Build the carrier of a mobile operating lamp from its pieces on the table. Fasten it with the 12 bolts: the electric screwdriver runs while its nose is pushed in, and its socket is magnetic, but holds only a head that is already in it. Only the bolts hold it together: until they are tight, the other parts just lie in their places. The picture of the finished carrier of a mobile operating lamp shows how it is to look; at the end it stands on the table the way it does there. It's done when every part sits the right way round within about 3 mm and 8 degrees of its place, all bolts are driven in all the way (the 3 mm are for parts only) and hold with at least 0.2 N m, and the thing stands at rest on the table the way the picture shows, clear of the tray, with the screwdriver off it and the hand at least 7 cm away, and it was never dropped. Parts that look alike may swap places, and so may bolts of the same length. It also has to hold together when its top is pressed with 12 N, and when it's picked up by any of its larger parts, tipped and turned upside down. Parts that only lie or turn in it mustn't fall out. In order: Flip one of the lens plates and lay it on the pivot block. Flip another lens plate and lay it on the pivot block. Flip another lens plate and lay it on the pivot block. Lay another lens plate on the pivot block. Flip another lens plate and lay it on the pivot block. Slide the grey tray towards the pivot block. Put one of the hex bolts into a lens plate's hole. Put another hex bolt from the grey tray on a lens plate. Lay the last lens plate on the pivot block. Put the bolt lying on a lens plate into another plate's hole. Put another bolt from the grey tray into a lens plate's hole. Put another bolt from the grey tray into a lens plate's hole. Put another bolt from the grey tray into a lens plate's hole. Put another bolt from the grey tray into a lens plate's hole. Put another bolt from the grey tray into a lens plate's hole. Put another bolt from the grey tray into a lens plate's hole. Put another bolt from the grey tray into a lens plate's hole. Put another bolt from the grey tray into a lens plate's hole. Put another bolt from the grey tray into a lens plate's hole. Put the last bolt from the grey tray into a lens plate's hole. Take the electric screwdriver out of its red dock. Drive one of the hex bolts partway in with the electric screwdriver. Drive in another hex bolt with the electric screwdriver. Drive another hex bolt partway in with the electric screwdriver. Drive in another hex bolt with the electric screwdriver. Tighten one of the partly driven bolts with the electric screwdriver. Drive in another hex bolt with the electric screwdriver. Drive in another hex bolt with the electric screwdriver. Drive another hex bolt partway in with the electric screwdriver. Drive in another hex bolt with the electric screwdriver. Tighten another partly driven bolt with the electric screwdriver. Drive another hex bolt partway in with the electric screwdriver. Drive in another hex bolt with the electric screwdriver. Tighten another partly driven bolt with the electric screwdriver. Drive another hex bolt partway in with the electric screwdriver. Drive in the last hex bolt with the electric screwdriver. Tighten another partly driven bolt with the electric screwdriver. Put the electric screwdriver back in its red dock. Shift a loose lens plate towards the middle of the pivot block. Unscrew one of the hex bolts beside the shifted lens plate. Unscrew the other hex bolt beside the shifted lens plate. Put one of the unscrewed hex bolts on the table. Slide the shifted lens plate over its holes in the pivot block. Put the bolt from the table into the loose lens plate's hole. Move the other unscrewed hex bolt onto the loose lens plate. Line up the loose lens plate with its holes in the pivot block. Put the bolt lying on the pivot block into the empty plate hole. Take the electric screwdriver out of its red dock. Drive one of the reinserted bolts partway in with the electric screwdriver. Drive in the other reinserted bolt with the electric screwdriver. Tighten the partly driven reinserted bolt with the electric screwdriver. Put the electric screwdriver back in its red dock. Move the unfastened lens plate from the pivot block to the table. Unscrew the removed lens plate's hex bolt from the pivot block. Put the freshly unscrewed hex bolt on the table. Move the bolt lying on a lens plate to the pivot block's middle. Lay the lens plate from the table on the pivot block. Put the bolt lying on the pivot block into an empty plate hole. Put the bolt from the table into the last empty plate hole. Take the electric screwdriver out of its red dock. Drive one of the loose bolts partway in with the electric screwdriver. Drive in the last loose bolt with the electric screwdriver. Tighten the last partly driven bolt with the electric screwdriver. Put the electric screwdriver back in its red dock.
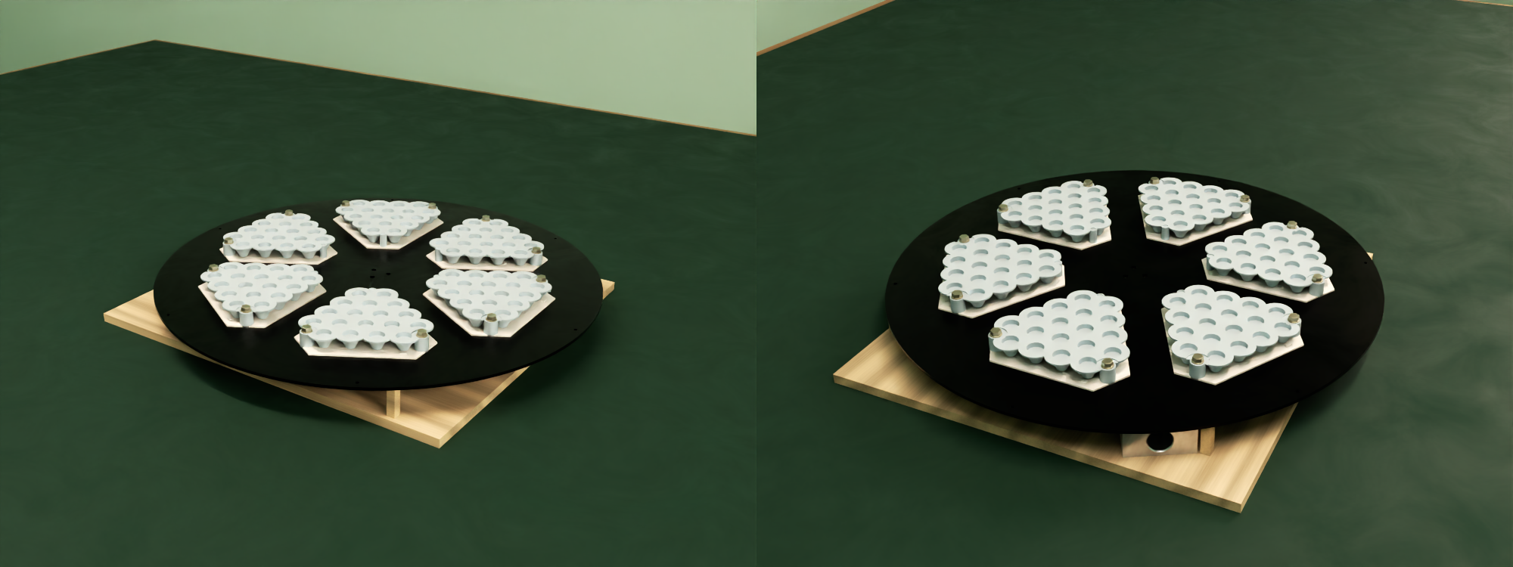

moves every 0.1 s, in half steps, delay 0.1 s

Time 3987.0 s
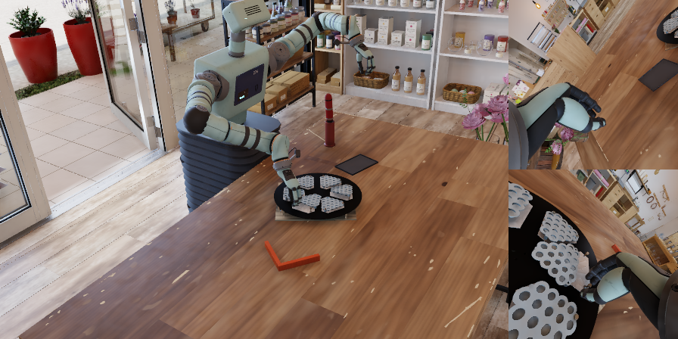C529 R518743627501600499534499406016t513525605i520554606m505554605e442667637 L606680766500600502433499574010t513473605i518449605m503450605e567647855

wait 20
Rt500502500i500498500m500499500
R497496503t500503499i500498499
R494496503t500503499i500498499
Rt500503499m500499499
